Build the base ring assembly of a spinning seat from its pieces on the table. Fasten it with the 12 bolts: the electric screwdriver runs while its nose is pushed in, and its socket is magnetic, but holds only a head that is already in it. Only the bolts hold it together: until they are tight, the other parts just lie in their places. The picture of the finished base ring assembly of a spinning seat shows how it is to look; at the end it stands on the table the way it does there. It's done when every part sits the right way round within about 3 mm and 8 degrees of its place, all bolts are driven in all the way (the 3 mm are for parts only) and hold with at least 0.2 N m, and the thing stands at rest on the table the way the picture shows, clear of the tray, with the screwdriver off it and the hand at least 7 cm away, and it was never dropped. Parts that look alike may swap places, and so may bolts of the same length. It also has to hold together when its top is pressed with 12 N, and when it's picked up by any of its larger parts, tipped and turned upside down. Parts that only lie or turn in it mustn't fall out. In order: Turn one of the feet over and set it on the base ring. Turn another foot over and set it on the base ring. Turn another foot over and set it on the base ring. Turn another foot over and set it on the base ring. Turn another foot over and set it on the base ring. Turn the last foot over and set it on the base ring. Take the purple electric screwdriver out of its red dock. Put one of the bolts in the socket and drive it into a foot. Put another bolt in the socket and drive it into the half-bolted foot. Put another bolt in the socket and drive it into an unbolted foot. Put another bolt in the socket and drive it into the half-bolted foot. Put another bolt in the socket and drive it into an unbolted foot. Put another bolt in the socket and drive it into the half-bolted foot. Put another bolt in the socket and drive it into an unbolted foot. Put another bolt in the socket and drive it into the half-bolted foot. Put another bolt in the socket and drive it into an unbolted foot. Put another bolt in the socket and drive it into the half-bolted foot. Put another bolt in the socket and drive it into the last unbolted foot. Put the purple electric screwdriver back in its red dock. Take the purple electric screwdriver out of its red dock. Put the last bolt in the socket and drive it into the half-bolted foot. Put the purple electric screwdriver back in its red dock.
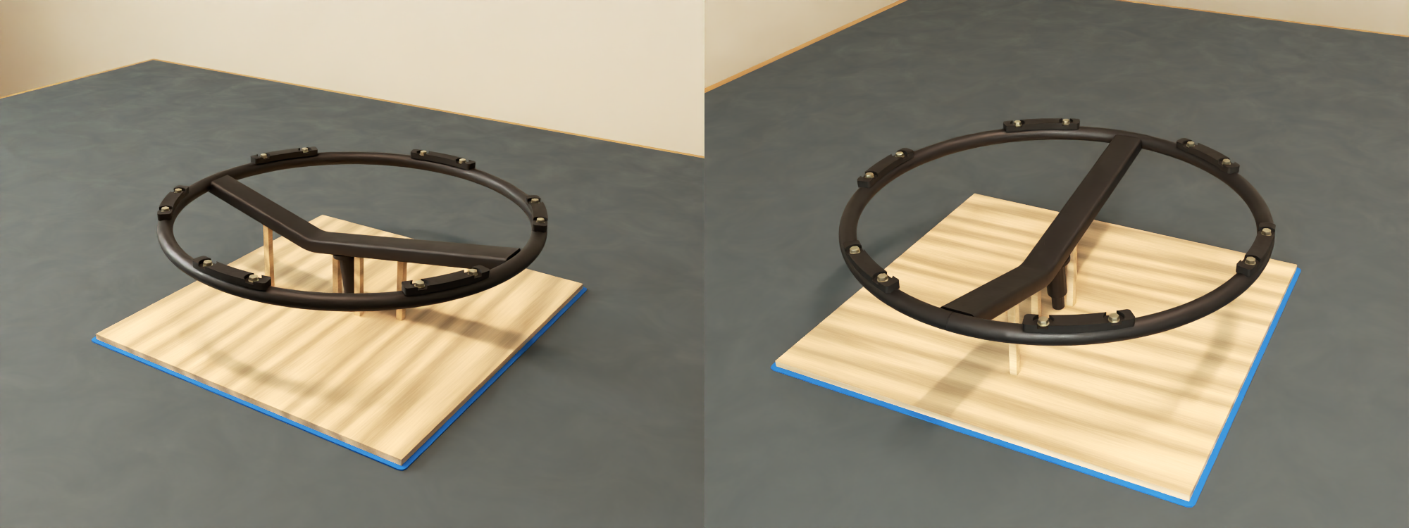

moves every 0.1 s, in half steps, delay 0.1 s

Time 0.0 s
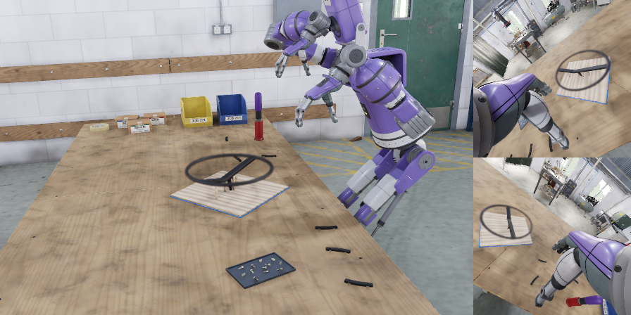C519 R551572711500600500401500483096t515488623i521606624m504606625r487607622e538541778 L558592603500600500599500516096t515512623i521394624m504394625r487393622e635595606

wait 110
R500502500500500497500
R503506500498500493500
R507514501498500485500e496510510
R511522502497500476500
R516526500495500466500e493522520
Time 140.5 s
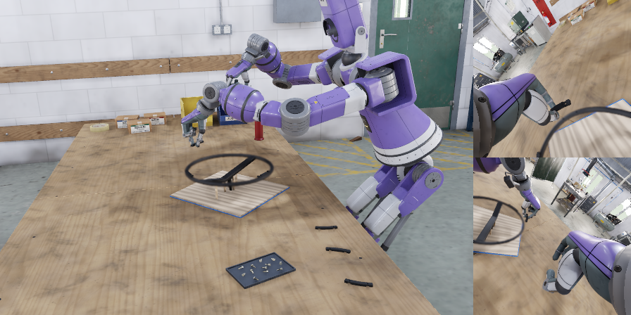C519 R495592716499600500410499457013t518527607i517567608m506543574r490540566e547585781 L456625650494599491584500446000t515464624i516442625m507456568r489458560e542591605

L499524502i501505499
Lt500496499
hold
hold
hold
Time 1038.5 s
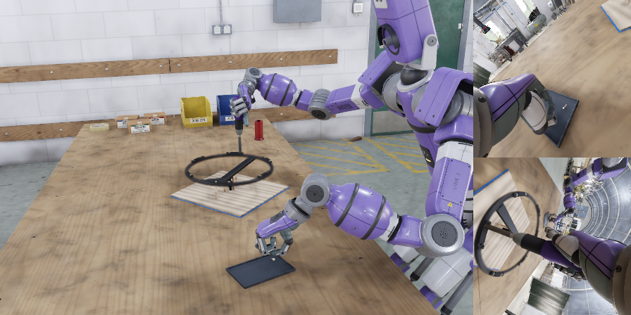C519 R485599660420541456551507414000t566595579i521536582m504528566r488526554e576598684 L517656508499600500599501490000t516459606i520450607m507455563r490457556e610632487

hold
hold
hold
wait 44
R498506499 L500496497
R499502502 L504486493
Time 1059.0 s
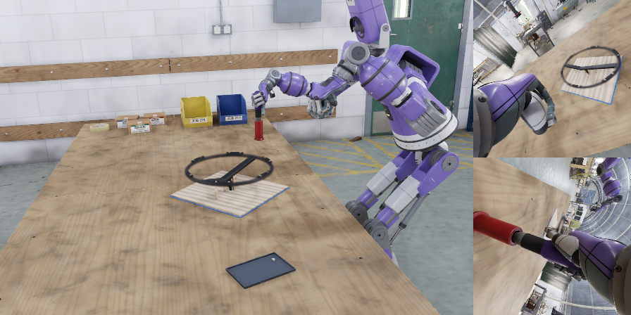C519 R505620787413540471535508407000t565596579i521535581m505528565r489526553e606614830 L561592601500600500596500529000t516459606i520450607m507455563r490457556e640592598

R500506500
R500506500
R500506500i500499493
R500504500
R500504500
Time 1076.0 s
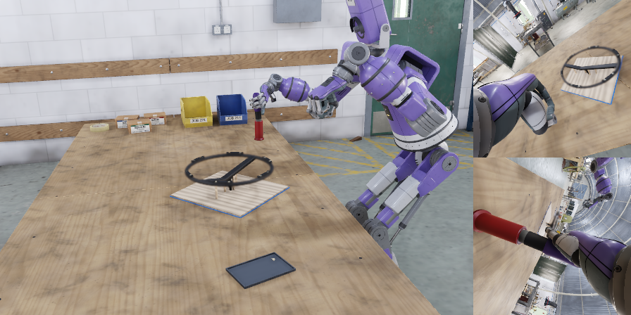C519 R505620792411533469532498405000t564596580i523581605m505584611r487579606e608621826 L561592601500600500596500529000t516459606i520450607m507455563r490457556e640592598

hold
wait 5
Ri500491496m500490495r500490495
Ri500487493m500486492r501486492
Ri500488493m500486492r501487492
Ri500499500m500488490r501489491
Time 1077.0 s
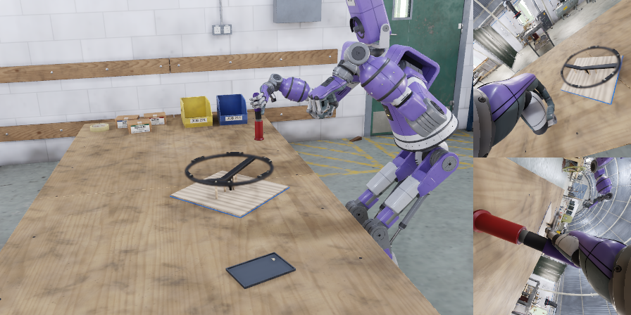C519 R505620792411533469532498405000t565595580i523569599m505571604r488566599e608621826 L561592601500600500596500529000t516459606i520450607m507455563r490457556e640592598

Ri500504502m500490490r500490490
Rm500491489r500492489
Rm500499499r500493489
Ri500497498m500499499r500499499
Ri500496497m500498498r500499498
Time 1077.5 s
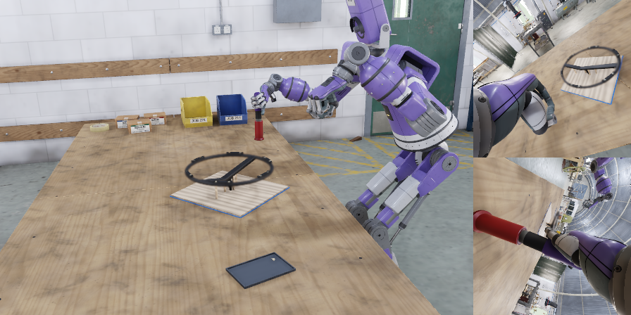C519 R505620792411534469532498405000t565595580i523572600m505561594r488554586e608621826 L561592601500600500596500529000t516459606i520450607m507455563r490457556e640592598

Ri500495497r500498497
Ri500494496m500497496
R498500499t499500500i500494495m500496495r500497496
R498500496i499494495m500497495r500498496
R497500495500500500500i499495496m501497495r500498496
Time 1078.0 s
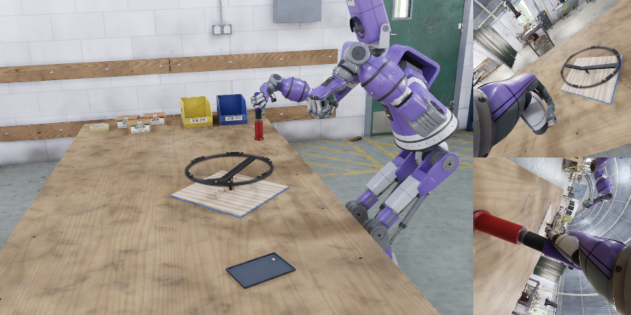C519 R505620791411533469532498405000t564596579i523564595m504557591r488551584e608621825 L561592601500600500596500529000t516459606i520450607m507455563r490457556e640592598

Rr500498496
R497502497i500496496m501497496r500498496
R497502495i500496496m500497496r500498496
R497502495m500497495
R497502495i500496496r500498496
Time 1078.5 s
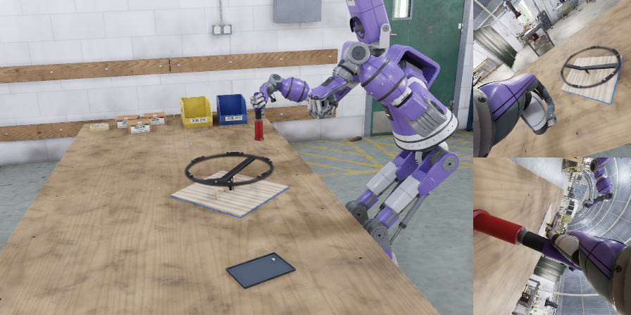C519 R505620790411534469532498405000t564596578i522560594m505554589r488548582e608621825 L561592601500600500596500529000t516459606i520450607m507455563r490457556e640592598

R497502495m500497495
R497504495i500496496r500498496
Rr500499496
Ri500496496m500498495r500499495
Rm500498495r500499495
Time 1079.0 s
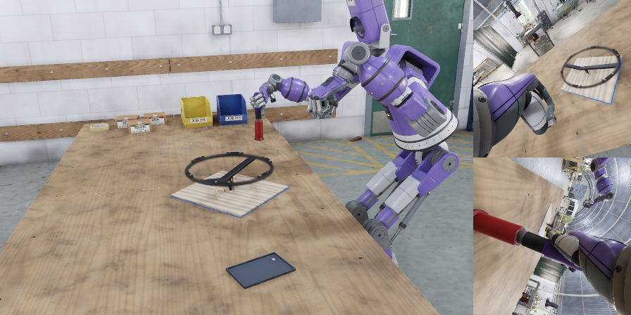C519 R505620789411534469532498405000t565596578i521557593m505551588r488546581e607621825 L561592601500600500596500529000t516459606i520450607m507455563r490457556e640592598

Ri501496496m500498495
Rm500498495r500499495
Ri500496495m500498494
Rr500499495
R498500499m500498494r500499495
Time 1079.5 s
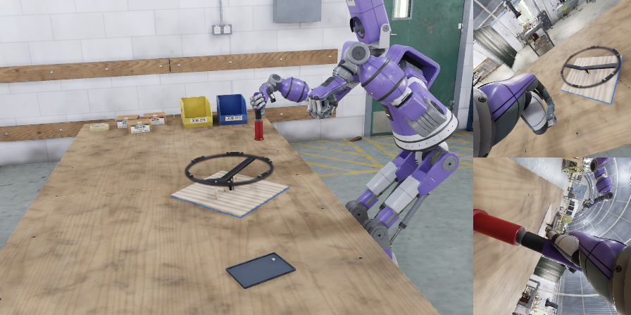C519 R505620789411534469532498405000t565596578i521555593m505549587r489543580e607621825 L561592601500600500596500529000t516459606i520450607m507455563r490457556e640592598

R497492500i501497495
R496482499i501497495m500498494r500499495
R497468497i501497495r500499495
R497458495i501497495m500498494
R500450494r500500495e490476515
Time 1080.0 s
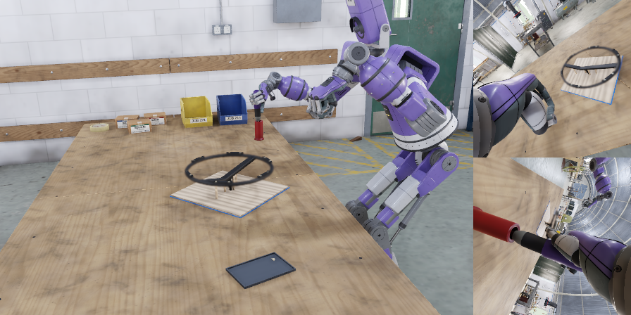C519 R504616789411534469532498405000t565596578i521553592m505547586r489541578e607620825 L561592601500600500596500529000t516459606i520450607m507455563r490457556e640592598

R498440496i500497495m500499493r500500494
R497428497m500499493
R496416499i500497494m500499493r500500494
R498416496i500497494m500499493
R500432497m500499493r499500494
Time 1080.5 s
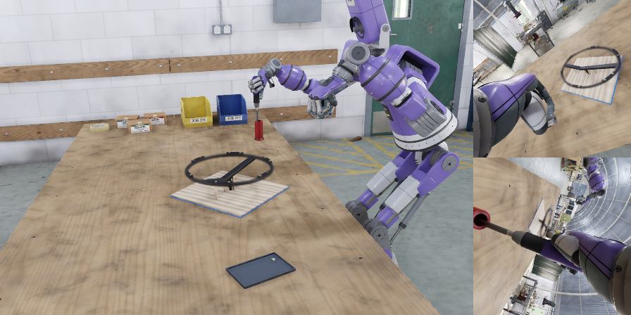C519 R503597788411533469532498405000t565596578i522551592m505544585r489539577e601611830 L561592601500600500596500529000t516459606i520450607m507455563r490457556e640592598

R498450499i500497494
R497468500m500499493r500500494
R500486500i500497494r500500494
Rm500499493
Ri500497494m500499492r500500494
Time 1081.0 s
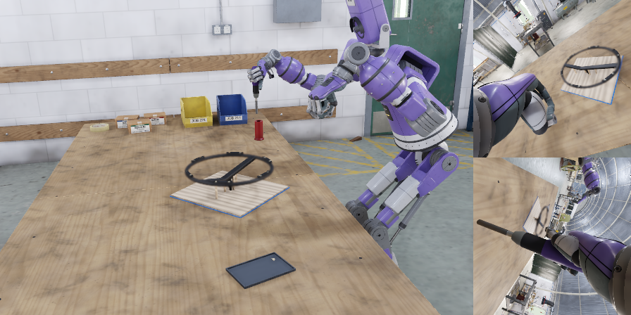C519 R503590788411533469532498405000t565596578i522549591m505543584r489537575e599608831 L561592601500600500596500529000t516459606i520450607m507455563r490457556e640592598

hold
R500498500500500497500r500501494
Ri500497493r499501494
Rm500500492
Rr500501494
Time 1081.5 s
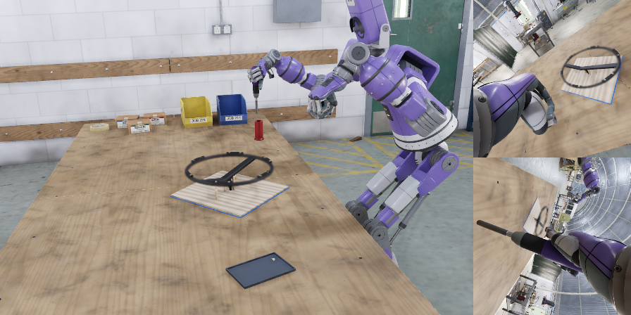C519 R503590788411534469532498405000t565596579i522548591m505541584r489536575e598607831 L561592601500600500596500529000t516459606i520450607m507455563r490457556e640592598

Rm500500492r500501494
hold
Rm500500492r500501494
Rr500501493
hold
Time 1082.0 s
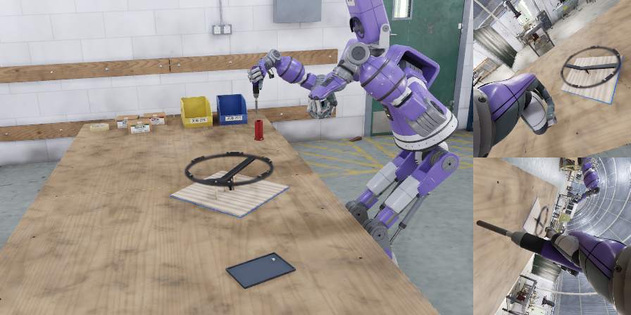C519 R503590788411534469532498405000t565596579i521547590m505540583r489535574e598607831 L561592601500600500596500529000t516459606i520450607m507455563r490457556e640592598

Ri500498493m500500492
Rr499501493
Ri500498493
Rm500500492
Ri500498493
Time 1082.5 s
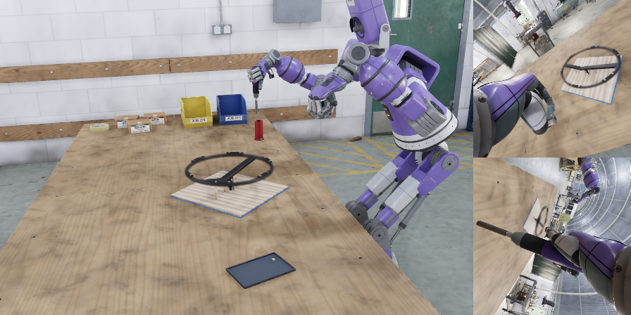C519 R503590788411534469532498405000t565596579i521547590m505540582r489534573e598607831 L561592601500600500596500529000t516459606i520450607m507455563r490457556e640592598

hold
Ri500498493m500500491r500501493
hold
Ri500498493
hold
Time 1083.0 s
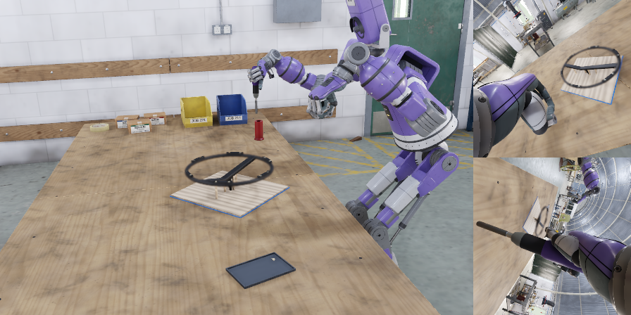C519 R503590788411534469532498405000t565596579i521546590m505539582r489533572e598607831 L561592601500600500596500529000t516459606i520450607m507455563r490457556e640592598

hold
Ri500498492
hold
Rr499501493
hold
Rm500501491
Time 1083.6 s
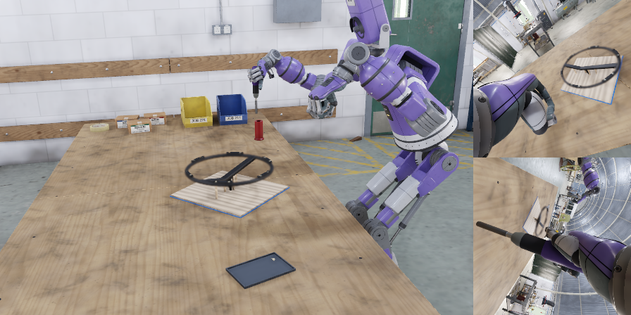C519 R503590788411534469532498405000t565596579i521545589m505538582r489533571e598607831 L561592601500600500596500529000t516459606i520450607m507455563r490457556e640592598

R500498494i500498492r500502493
R499494483501496498500m500501491
R498488463500492500500
R493478441498486499500m500501491
R491472423498482499500e453486477
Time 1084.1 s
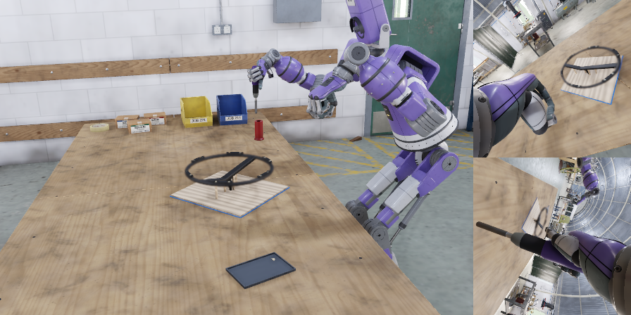C519 R502588782412534466536498407000t565596579i521544589m505538581r489532571e594607828 L561592601500600500596500529000t516459606i520450607m507455563r490457556e640592598

R493464414500478500500
R497464412503478500500m500501491
R497464415504478501500r499502493
R497470425504480501500
R498478448504486501500i500498492
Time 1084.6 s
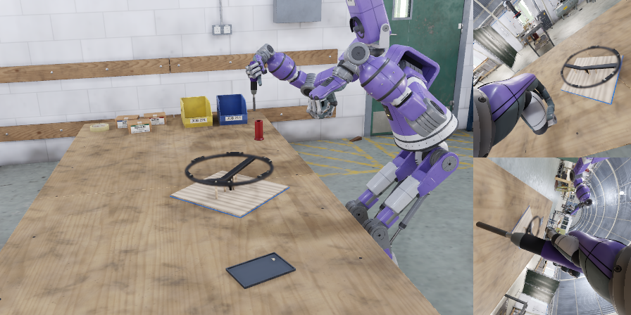C519 R501580760420534451552500415000t565596579i521544589m505537581r489532570e580603819 L561592601500600500596500529000t516459606i520450607m507455563r490457556e640592598

R500486470503492500500
R502494489
Rr500502493
Rm500501491
hold
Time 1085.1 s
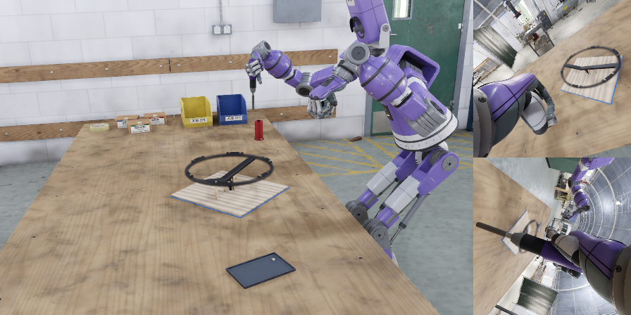C519 R501578754422534447557501418000t565596579i521544589m505537581r489532570e577602817 L561592601500600500596500529000t516459606i520450607m507455563r490457556e640592598

hold
hold
R500498500m500501491
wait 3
Rr499502493
hold
B500501500
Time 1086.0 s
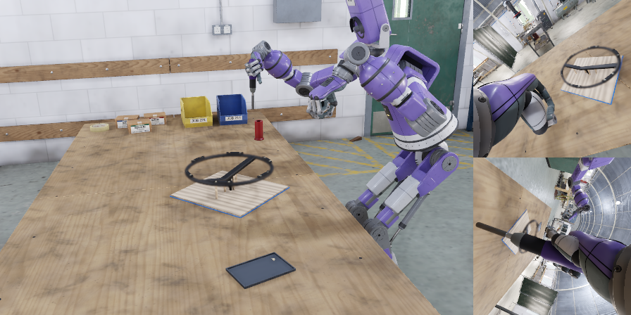C519 R501578754422534447557501418000t565596579i521543589m505536580r489531570e577602817 L561592601500600500596500529000t516459606i520450607m507455563r490457556e640592598

Ri501498492 B501503500
Rm500501491r500502493 B501506500
B502508500
Ri500498491 B503511500
Rm500501491r499502493 B504513500
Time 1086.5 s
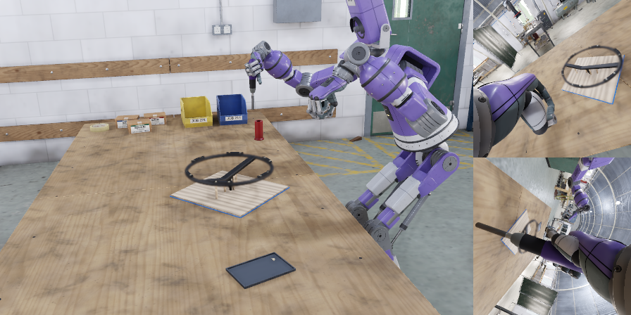C519 R501577752422534447557501418000t565596578i522542589m505536580r489531569e577602814 L561592599500600500596500529000t516459606i520450607m507455563r490457556e640592595

B504516501
Rm500502491 B504518501
Rm500502490r500502493 B505521501
B506524500
B507526500
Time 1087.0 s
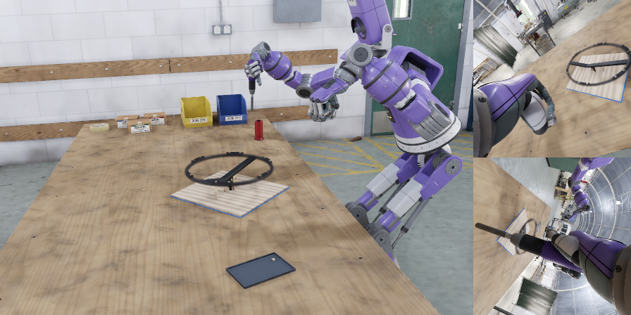C519 R500577742422534447557501418000t565596578i521542588m505535579r489530568e576602803 L561592589500600500596500529000t516459606i520450607m507455563r490457556e640592585

Rr499503493 B507528500
B507529501
B508531501
B508532501
B509535500
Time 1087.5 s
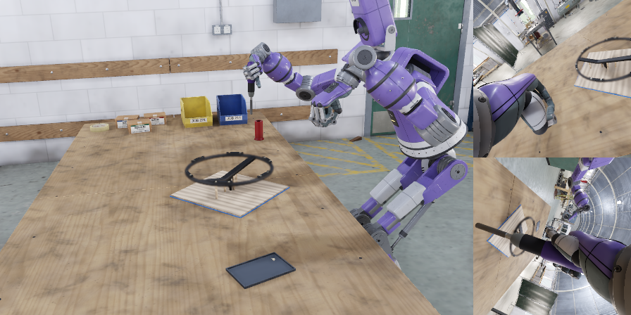C519 R499577726423534447557501418000t565596578i521542588m505535579r489530568e575602787 L559592573500600500596500529000t516459606i520450607m507455563r490457556e639592569

B509536501
B510538501
B510538501
B510539500
B510541501
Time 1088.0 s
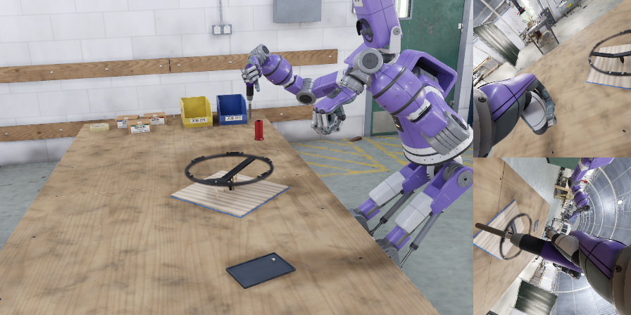C519 R497578706423534447557501418000t565596578i521542588m505535579r489530568e573602767 L558592553500600500596500530000t516459606i520450607m507455563r490457556e637592549

B510542501
B510542501
B510542501
B511543501
B511542501
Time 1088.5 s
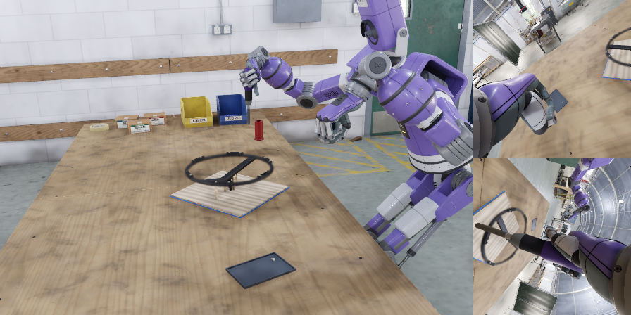C519 R495578683423534446557501418000t565596578i521542588m505535579r489530568e571602744 L557592531500600500595500530000t516459606i520450607m507455563r490457556e636592526

B511542501
B511542501
B510541500
B510541500
B510540501
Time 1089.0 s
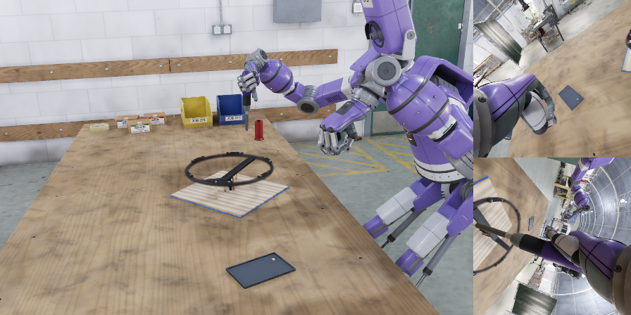C519 R494578660423534446558501418000t565596578i521542588m505535579r489530568e569602722 L556592508500600500595500530000t516459606i520450607m507455563r490457556e635592504

B510539501
B509538501
B509536501
B509535501
B509534501
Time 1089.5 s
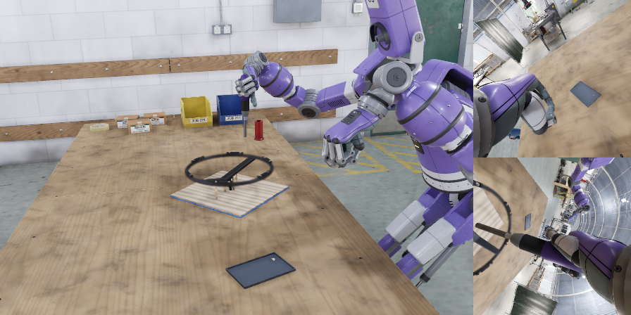C519 R492577640423534446558501418000t565596578i521542588m505535579r489530568e568602702 L555592488500600500595500530000t516459606i520450607m507455563r490457556e634592484

B508533500
B508531500
B507528501
B507527501
B506524501
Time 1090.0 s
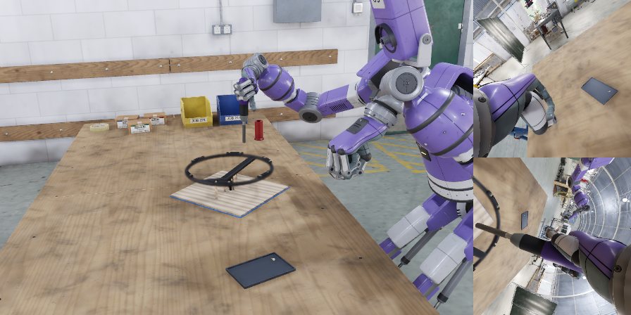C519 R491578623423534446558501419000t565596578i521542588m505535579r489530568e566602686 L554592471500600500595500531000t516459606i520450607m507455563r490457556e634592468

B506522500
B505520500
B504518500
B503515501
B503512501
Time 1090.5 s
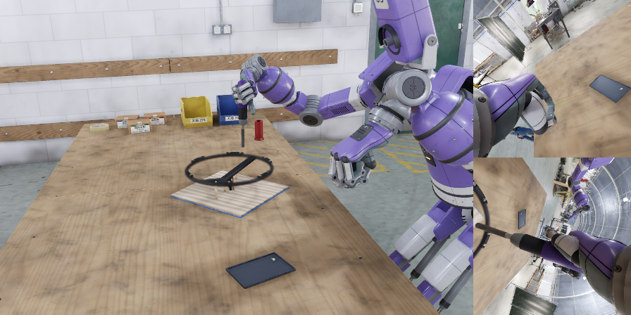C519 R490578612423534446558501419000t565596578i521542588m505535579r489530568e566602675 L554592460500600500595500531000t516459606i520450607m507455563r490457556e633592458

B503510500
B502507500
B501504500
hold
hold
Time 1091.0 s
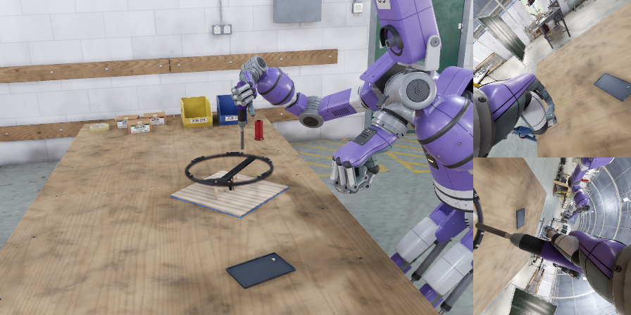C519 R490578607423534445558501419000t565596578i521542588m505535579r489530568e565602672 L554592456500600500595500531000t516459606i520450607m507455563r490457556e633592454

hold
hold
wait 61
L499502502
L495510509500502500500
L490520518500504500500
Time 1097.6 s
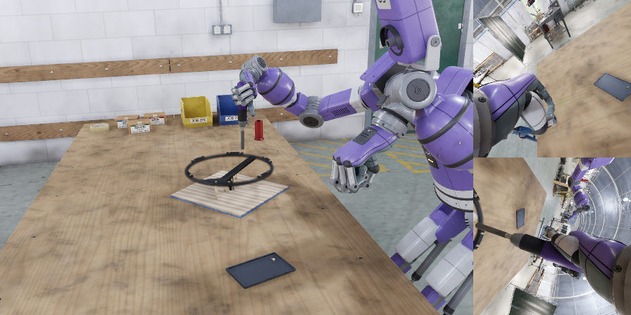C519 R490578608423534445558501419000t565596578i521542588m505535579r489530568e565602672 L553592456500600500595500531000t516459606i520450607m507455563r490457556e633592455

L477538536500508500500
L464554551500512500500
L457568561500514500500
L455572564500514500500
L453576568500516500500
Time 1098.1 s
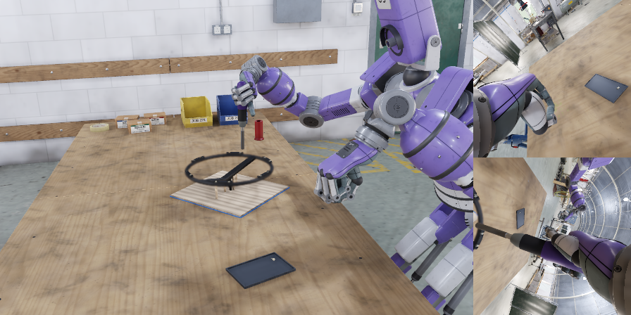C519 R490578608423534446558501419000t565596578i521542588m505535579r489530568e565602672 L547603466500600500597500523000t516459606i520450607m507455563r490457556e629598457

L453574565502516501500
L456574565502516501500
L457574564502514501500
L460574563499514502500
L460574563499514502500
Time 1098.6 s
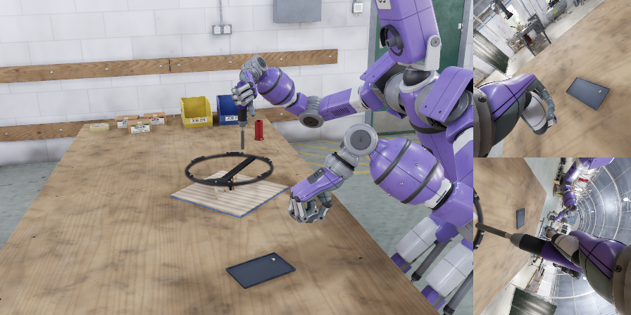C519 R490578608423534446558501419000t565596578i521542588m505535579r489530568e565602672 L534624484500600500600500509000t516459606i520450607m507455563r490457556e620611465

L458574569500516500500
L455574572502516501500
L453572568500516503500
L453572565499514502500
L462566549500512500500
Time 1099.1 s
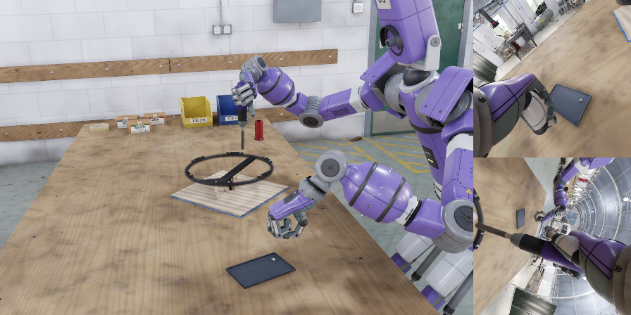C519 R490578608423534446558501419000t565596578i521542588m505535579r489530568e565602672 L522643502500600500600500495000t516459606i520450607m507455563r490457556e611622476

L475562534502508501500
L490552518
L496538507
L499520502
L500506500
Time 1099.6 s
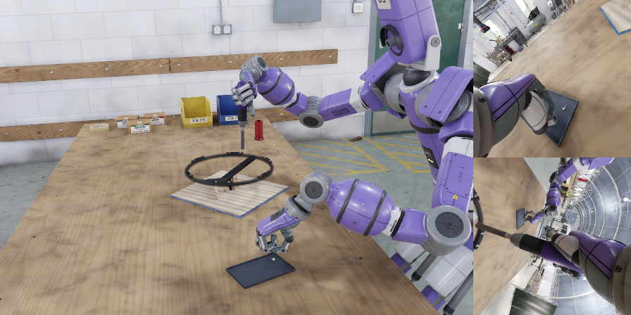C519 R490578608423534445558501419000t565596578i521542588m505535579r489530568e565602672 L518656509500600500599500490000t516459606i520450607m507455563r490457556e610626481

hold
hold
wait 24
L500502506
L502508515
L503512524498500499500
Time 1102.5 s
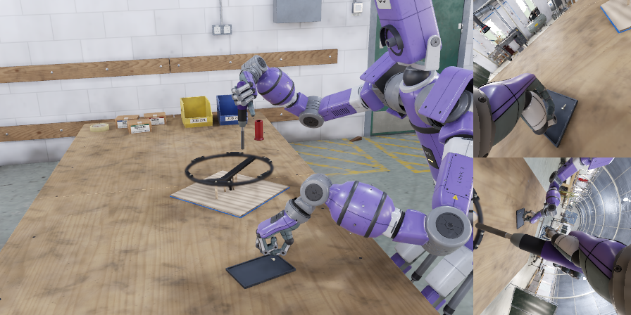C519 R490578608423534445558501419000t565596578i521542588m505535579r489530568e565602672 L518657509499600500600501490000t516459606i520450607m507455563r490457556e610626481

L503514527
L501516523
L501518514
L500516503
L501514496
